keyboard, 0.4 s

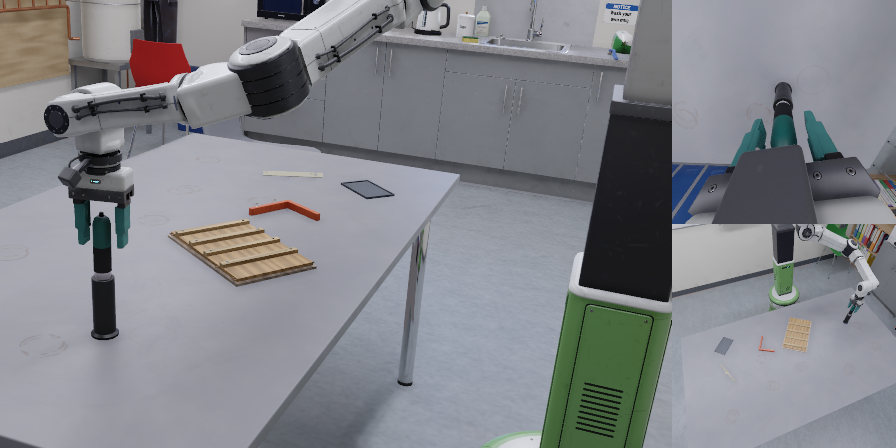R -364 499 1245, 0 100 1, 100 0 -10, 56. Base. Camera 682, 2 34 94, 100 -7 0

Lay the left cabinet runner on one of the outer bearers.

> r67
